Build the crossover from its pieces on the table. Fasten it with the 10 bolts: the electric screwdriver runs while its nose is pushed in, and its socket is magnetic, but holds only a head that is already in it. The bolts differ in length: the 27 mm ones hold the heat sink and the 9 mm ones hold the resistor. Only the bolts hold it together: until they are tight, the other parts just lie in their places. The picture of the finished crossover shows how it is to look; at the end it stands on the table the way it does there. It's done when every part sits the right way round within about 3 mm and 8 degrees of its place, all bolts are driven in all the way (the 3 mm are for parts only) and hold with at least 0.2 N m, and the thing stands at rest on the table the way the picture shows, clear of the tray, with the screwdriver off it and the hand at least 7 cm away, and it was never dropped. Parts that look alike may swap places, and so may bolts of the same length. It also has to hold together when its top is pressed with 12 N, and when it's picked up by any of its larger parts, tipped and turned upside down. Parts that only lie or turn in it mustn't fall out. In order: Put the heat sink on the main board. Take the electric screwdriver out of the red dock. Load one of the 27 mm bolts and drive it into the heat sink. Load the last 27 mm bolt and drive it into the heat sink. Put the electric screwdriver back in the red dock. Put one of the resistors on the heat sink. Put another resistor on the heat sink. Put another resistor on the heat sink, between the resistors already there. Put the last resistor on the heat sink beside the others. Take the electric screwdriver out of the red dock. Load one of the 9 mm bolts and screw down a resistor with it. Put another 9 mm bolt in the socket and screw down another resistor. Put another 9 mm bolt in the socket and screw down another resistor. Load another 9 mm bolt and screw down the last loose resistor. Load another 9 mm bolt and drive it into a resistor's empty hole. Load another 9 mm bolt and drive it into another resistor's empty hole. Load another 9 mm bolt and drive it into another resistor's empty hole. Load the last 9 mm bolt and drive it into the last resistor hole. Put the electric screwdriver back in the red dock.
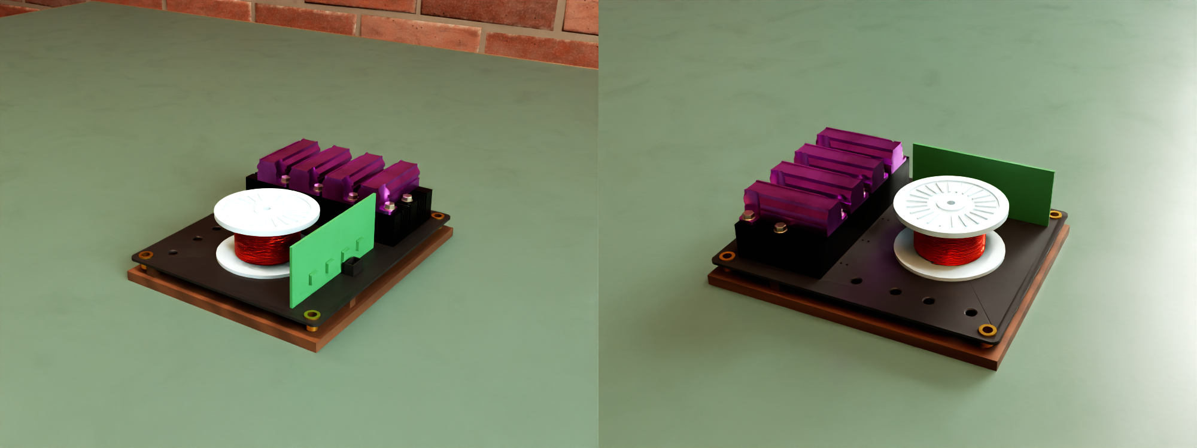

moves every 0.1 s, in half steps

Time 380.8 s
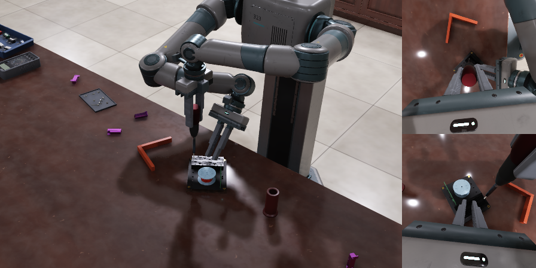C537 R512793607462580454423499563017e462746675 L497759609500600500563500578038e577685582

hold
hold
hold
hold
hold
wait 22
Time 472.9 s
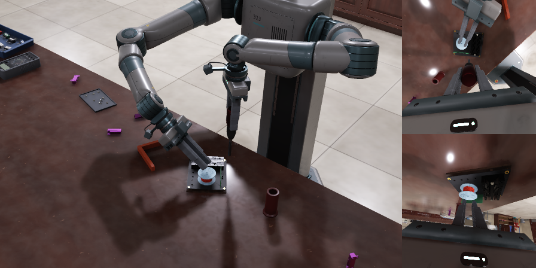C537 R508789592570565469541500591017e439730695 L528754599499600500478500598038e611677576

R442464541512516507500 L577474396500470500500
R427480556516524512540 L579472393498468499500e589508497
R416494567520530514540e460434563 L578472395498468499500
R409504575523532515540 L575472395499468497500
R405510579525534516511 L573472399499470497500
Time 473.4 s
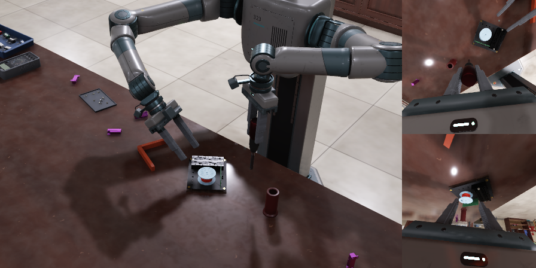C537 R493785603558574466557494582063e431717707 L545749576499600500456500590038e631679575

R402512580528534516500 L572474401498470499500
R398512580527536517500 L565488413498474499500e548510504
R398510580527536517500 L555504430498478499500
R399508581527536517500 L537528454498486499500
R403508583527536517500e491446545 L519546474498492499500
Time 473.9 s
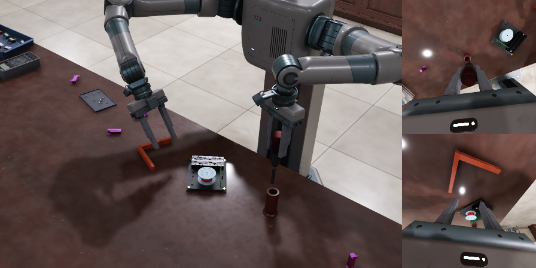C537 R471787620539586468577488562065e426705721 L558748558500600500440500580038e642682576

R403510583527536517500 L508564491
R401508582527536517500 L500572500
R400512584529534518500 L500574504
R400510584529536518500e500464528 L500572504
R401508586529536518500 L501566503
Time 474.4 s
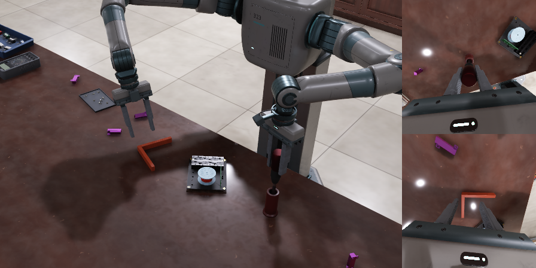C537 R450790637521595478592489537065e424696731 L559764556500600499439501580038e642689574

R401506586527536517500 L503558502
R404506586527534517500 L501544503
R408510581527534517500e497502521 L500532504
R419514574523530515500 L498520503e492508498
R432522563520526514500e494524510 L501510503
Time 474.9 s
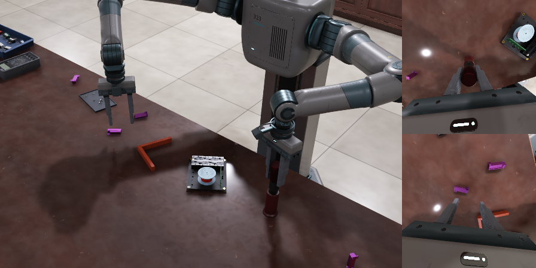C537 R429792654505600493599496510065e424693738 L559774557500600499440501580038e642694573

R454528545514518508500e494534506
R471532527509512505500 L503500504
R488530514
R497520505503502504500
R501510503501500503500
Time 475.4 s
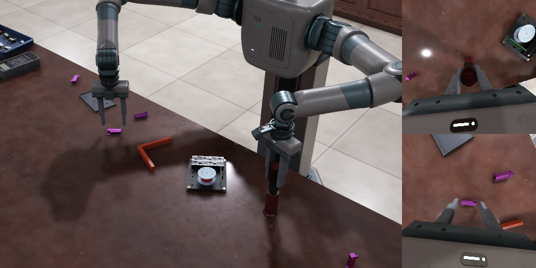C537 R422798661501600500600499501065e423698739 L558774556500600499440501580038e642694573

hold
hold
hold
hold
hold
R502498501
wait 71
L503500504502500501524
R502500501
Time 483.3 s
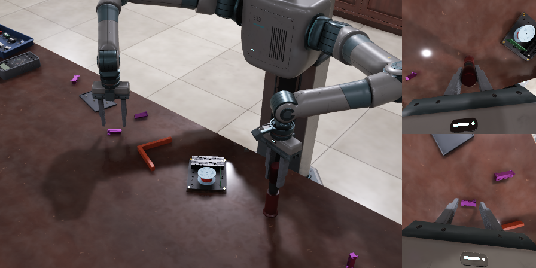C537 R422799661500600500600500501065e423698739 L559774557500600499440501580043e642694573

R500504500
R500514500
R500522500
R500526500 L500492500
R500526500 L502484501
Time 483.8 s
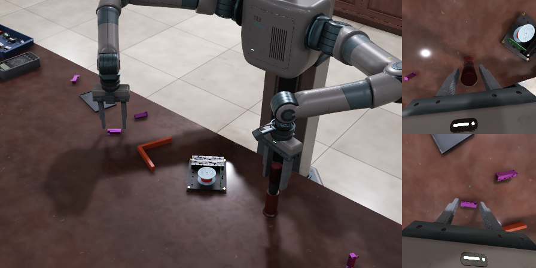C537 R422802660500600500600500501065e423700738 L559775557499600500440500580062e642694573

R502520501 L502468501
R501514503 L503456502
R501506503 L502442501e494470503
R501502503498500499477 L502432501
L499424502
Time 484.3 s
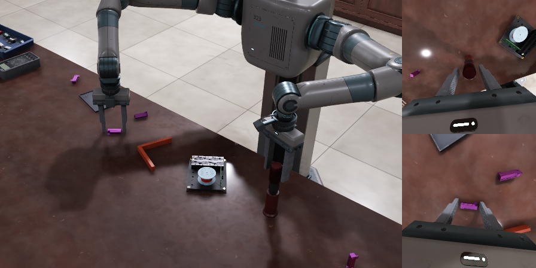C537 R422805660500600500600500501059e423701737 L559765557499600500439500580062e643689574

L501426503
L499430502
L499440502
R500500500500500500491 L499454502
L500470500
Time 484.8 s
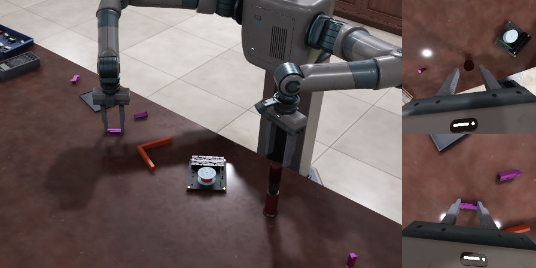C537 R422806660500600500600500501049e423701738 L559751557499600500440500580062e643684575

L500482500
hold
hold
hold
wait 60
R502498501 L502500501498498499469
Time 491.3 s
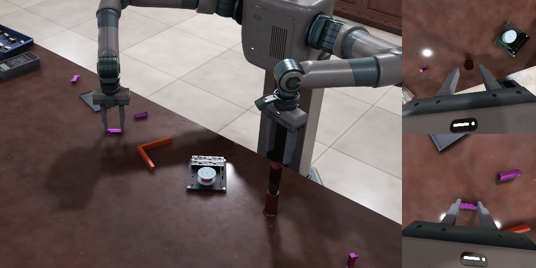C537 R422806660500600500600500501049e423701737 L558749556499600500439500580062e642683575

R502492501 L506500497497496501500
R502482501 L512502491495492502500
R502464501 L523504479489484503500
R504448500 L536506470484476505500
R512440495502496501500 L544506458477468508500
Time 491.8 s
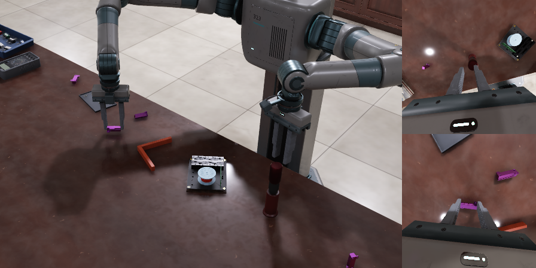C537 R422801660500600499600500501049e423699739 L561750553498600494433503574031e646684576

R524440490502490501500 L553508452475464509500e554508514
R542450478502480501500 L555508446472462509500
R562464468500472500500 L556508445472460509500
R579476457500464500500 L555504446472460509500
R590484450500458500500 L555506446473460508500
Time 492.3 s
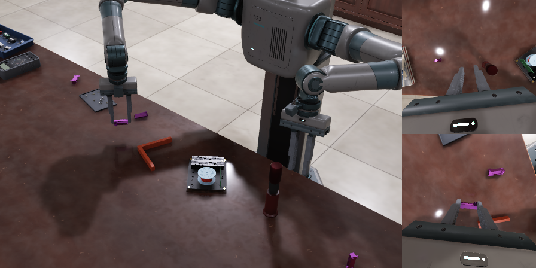C537 R432791655500600500599500516049e424694735 L573752542496596474415511551031e658687579

R597490447498456499500e517490429 L557512447473462508500
R599494446499454497500 L559524448473462508500
R598494448499454497500 L559538448472460509500
R600494449499454497500 L559552448472460509500e529532505
R600492449498454499500 L560564447472460509500
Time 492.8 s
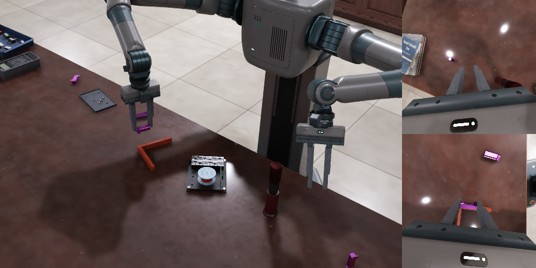C537 R453790643500600500588499548049e428693719 L585759530501589455403512521031e667694582

R598490448498454499500 L559570448472462509500
R597492449500454500500 L562574450472460509500
R597494449500454500500 L561574449472462509500
R598494448498454499500e544500414 L560576451473462508500
R598494448498454499500 L557576452473464508500
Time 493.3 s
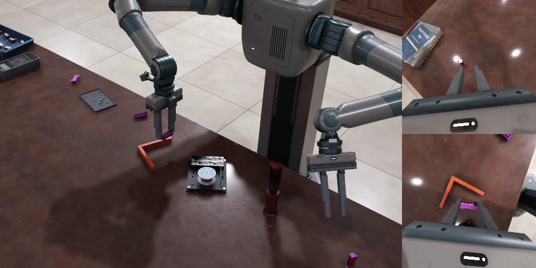C537 R474789632500600500566500575049e436692702 L598775518511579440401507491031e671702582

R598492448498456499500 L549570459475466507500
R600494449498456499500 L541566464478472506500
R602496450498454499500 L529562473486482504500e476522486
R602496450498454499500 L520560477492490502500
R600494449500454500500 L512554484
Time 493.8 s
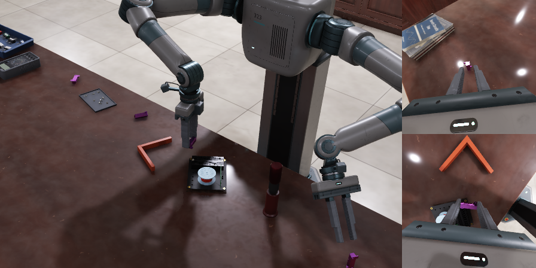C537 R495788620501600500537500593049e447692685 L607790510520571432404500472031e668708580

R597494449500456500500 L508548491497498501500
R593494454500458500500 L503532495
R583500459498462499500 L501520498
R565510470498472499500
R543522481498480499500
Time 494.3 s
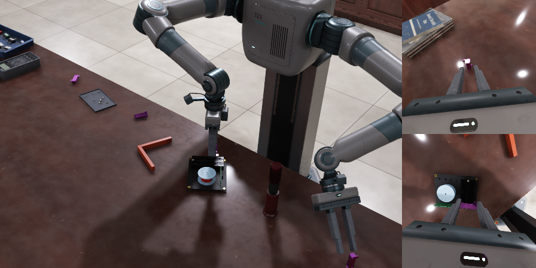C537 R514788610501600501508499600049e460695671 L608798508521570432404500471031e666711579

R524530490
R509532496
R502528501
R499518502
hold
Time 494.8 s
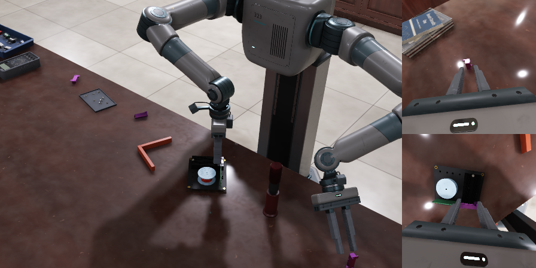C537 R517794608501600500504500600049e462699668 L608798508520570432404500471031e666711579

R501502503
hold
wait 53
R498500503
R498502503
R496506503
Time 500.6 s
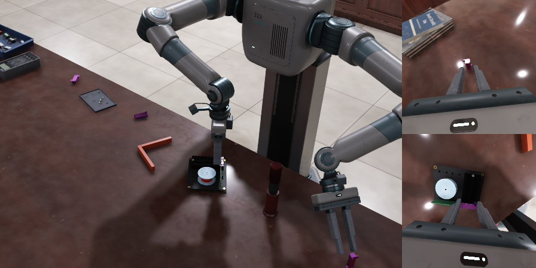C537 R517795608501600500504500600049e462700668 L608798508520570432404500471031e666711579

R496506503
R496506503
R499506502
R499504502
R499504502
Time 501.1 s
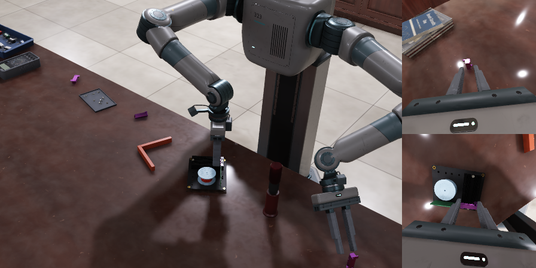C537 R517797608501600500504500600049e462701668 L608798508520570432404500471031e666711579

hold
hold
hold
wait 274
R501500503500500500514
R501500503500500500508 L500500500
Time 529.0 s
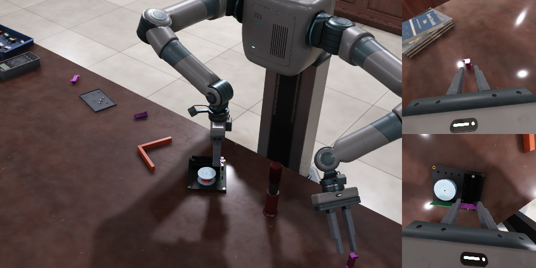C537 R517797608501600500504500600063e462701668 L608798508520570432404500471031e666711579

R501500503 L501502498
L504506493
L506510490
R498494503 L506516485
R498488503 L506518485
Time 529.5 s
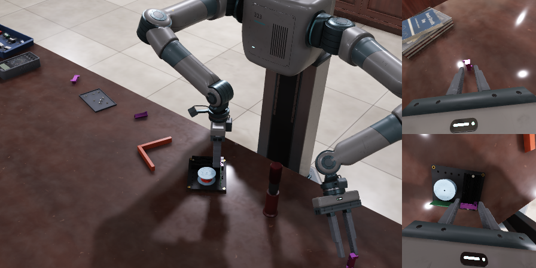C537 R517797608501600500504500600057e462701668 L608800506521570432404500471031e665712579

R498478503 L505516487
R499466502 L505510491
R499458502
R499456502 L501500498500500500478
R499462502 L499498502
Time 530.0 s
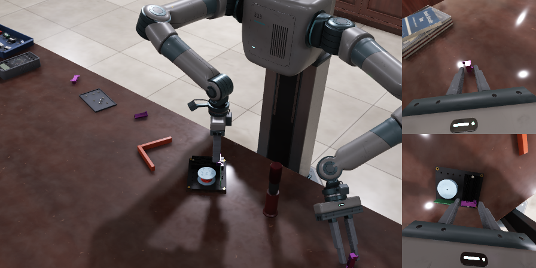C537 R517791608501600500504500600057e462698669 L609803504521570432404500471022e664713578

R499470502
R501482503
hold
hold
hold
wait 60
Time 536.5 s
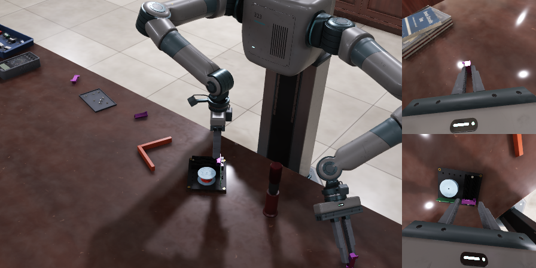C537 R516787608501600500504500600057e462695670 L609803504521570432404500471015e664713578

R501498503500500500473
R495498509 L501492503
R487498515500504500500 L501484503
R471498532500510500500 L501468503
R451498550500516500500 L499450502
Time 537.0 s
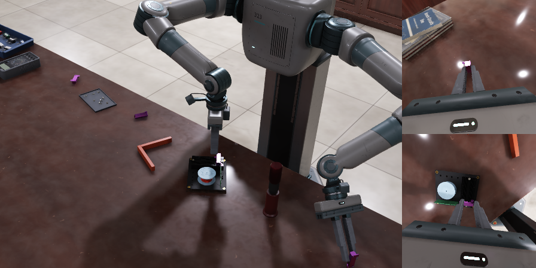C537 R514787611501600501507499600030e460695671 L609800504520571432404500471015e665712579

R431498569500522500500 L490438506502500501500
R418500585500526500500e428486579 L477434512507500499500e497472498
R410500594500528500500 L454440525515502502500
R406502598500530500500 L431454537524504502500
R404504597500530500500 L407468546530506503500
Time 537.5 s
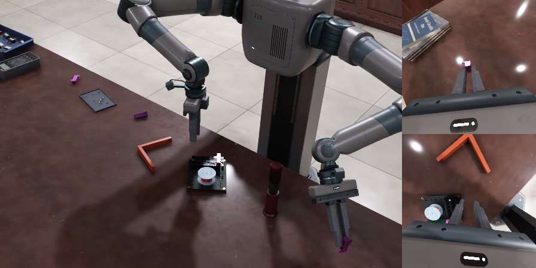C537 R496787629501600499527500596030e444692688 L601788508519577439404501472015e664707578

R400506595502530501500e432498604 L390480553536506504500e418470470
R399506594502530501500 L376488557541506505500
R399502597502530501500 L370490560541506505500
R403502599502530501500e449500618 L369490562541508505500
R406500598502530501500 L368486563541508505500e388486478
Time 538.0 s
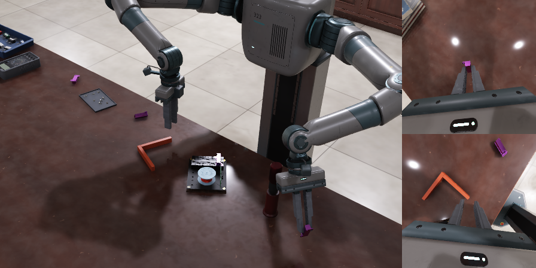C537 R474789649501600500547500588030e430692713 L575786519514592463403506478015e646702572

R407502597500530500500 L370486564543508506500
R405502596500530500500 L369486566543506506500
R402504596500530500500 L374490569543506506500
R403504595502530501500e481512623 L377488571540506506500
R403502595502530501500 L390490581540508506500
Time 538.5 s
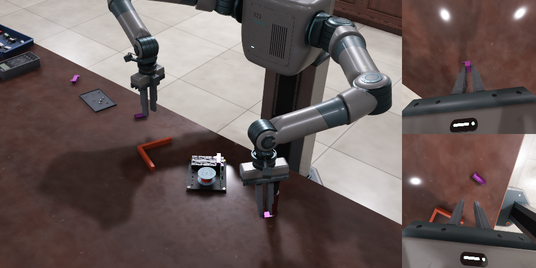C537 R453790669501600499566500575030e423694742 L547784533509599493401508485015e622702569

R403500595502530501500 L404490593540508506500
R403500595502530501500e500514617 L420492609540506506500
R403502595502530501500 L436494622540506506500e447516505
R405500596502530501500e512516610 L441496630540506506500
R407500599502530501500 L442500635541506505500
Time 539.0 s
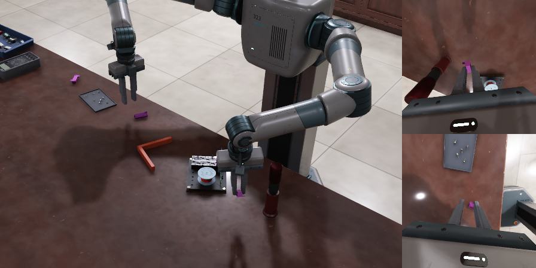C537 R432790689501600500581499559030e423698768 L531783557505598522401507492015e608705570

R406498598502530501500 L441498634541506505500
R406504598502530501500e520522591 L442502635541506505500
R405504596502530501500 L443500633541506505500e449546508
R405502596501530503500 L442496635541506505500
R407502597501530503500 L445496634541506505500
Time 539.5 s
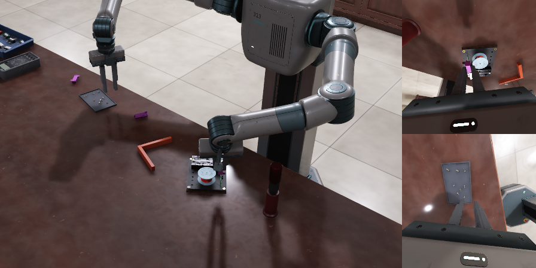C537 R411791710501600500592499539030e428703789 L517784586504587549400505499015e598711571

R405498596501530503500e524516559 L448496634540508506500
R408496595502532501500 L454502623538506505500
R409498596502530501500 L461510606534506505500
R410500594502530501500 L471518580526502503500
R406500594501530503500 L481528554517502503500
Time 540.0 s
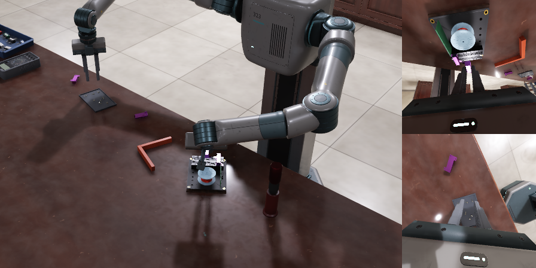C537 R391791730501600500598499517030e433707802 L508786609504573568400502504015e589722574

R405500591501530503500 L491536529
R405500591501530503500 L495540513
R415506585502528501500 L500534504
R427514576501524503500 L502526501
R448524556501518503500 L503514499
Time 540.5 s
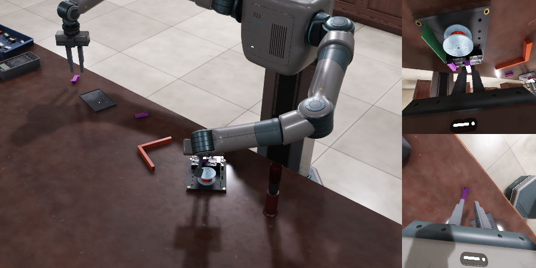C537 R372793748501600499600499497030e434709804 L507793612504571570400501504015e587728576

R469530535 L503506499
R486530517
R496524507502502501500
R500514500
hold
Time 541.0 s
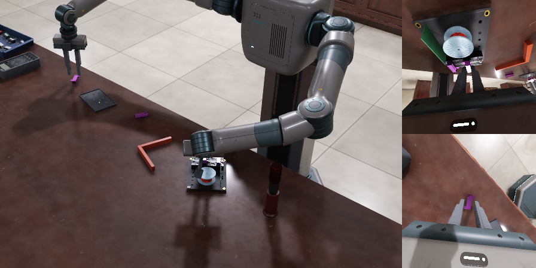C537 R369799752501600500600499493030e433710803 L506794612504571570400501504015e587728576

hold
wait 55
L503500499
L501502498
L502504497
L502506497
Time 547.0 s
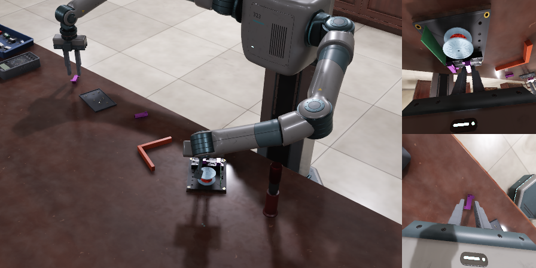C537 R369799751501600500600500493030e433710803 L506794611504571570400501504015e587728576

L502506497
L501506498
L503504499
L502504501
hold
hold
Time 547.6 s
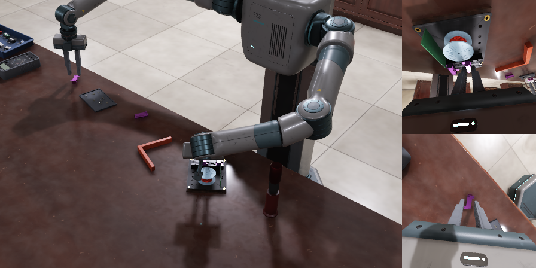C537 R369799751501600500600500493030e433710803 L506795611504571570400501504015e586729576

hold
hold
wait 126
L503502499500500500515
R503500499 L503502499500500500507
R503502499
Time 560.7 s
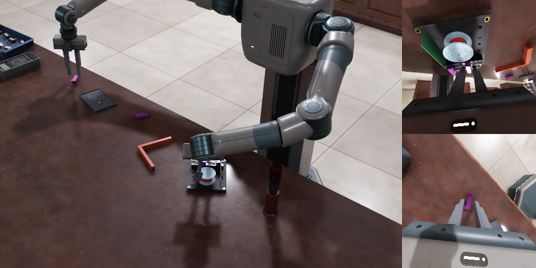C537 R369799751501600500600499493030e433710803 L506796611504571570400501504022e586729576

R504508497499500502500
R504514497
R504520497 L503494499
R504524497 L502490497
R503522499 L501482489
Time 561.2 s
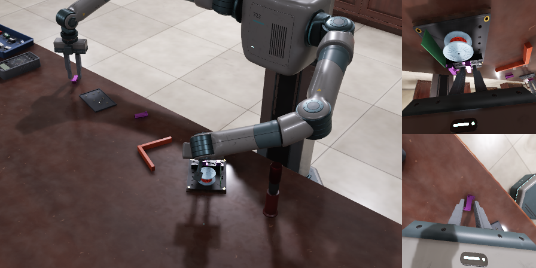C537 R369804751500600500600500493030e433710802 L506795610504571570400501504022e586729576

R503516499 L502474480
R502508501 L503462474
R503502499500500500478 L501452473
L502448476
L499450481
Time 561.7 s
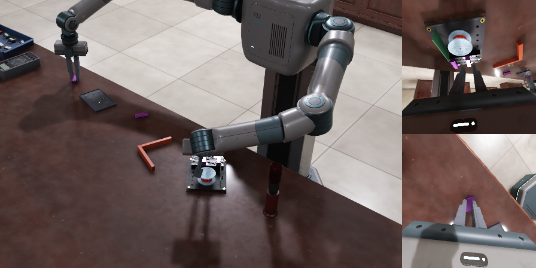C537 R369806751500600500600500493015e433711801 L506787605504571570400501504022e586725576

L501458487
L500468491
L503480495
hold
hold
